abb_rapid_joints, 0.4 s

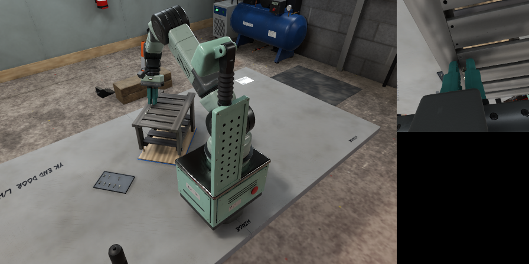R joints -5 44 -15 88 26 66 30, 498 -23 983, -21 25 -94, -78 -62 1, 12. Camera -491 473 1644, 63 -48 -61, -62 -79 -2
MoveAbsJ [-4.8,44.5,-15.2,87.7,25.7,66.1,29.8], vmax, fine, tool0;
g_MoveTo 11.8;

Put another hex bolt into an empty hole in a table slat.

MoveAbsJ [-6.2,42.2,-15.4,88.1,25.3,67.5,31.6], vmax, fine, tool0;
